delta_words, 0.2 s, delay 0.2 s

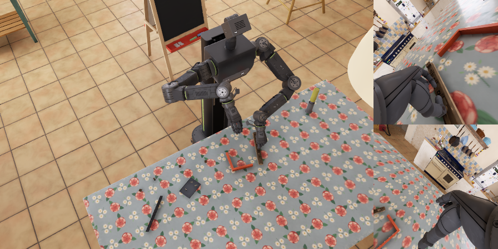R 165 1317 985, 0 100 0, 48 0 -88, 81, tips 13 -10 103, 18 89 104, 3 89 105, -11 90 102, -24 88 86. L 346 1734 1117, 1 100 -4, -5 4 100, 13, tips 14 -20 89, 15 -54 92, 6 -38 53, -9 -36 47, -18 -35 43. Base. Camera 2513, -5 80 60, 100 6 0

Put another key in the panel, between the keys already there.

R right 0 L right 23 up 16 near 11 tipaway 0 close 1t500498501i499497500m500501508r501502507l501502505
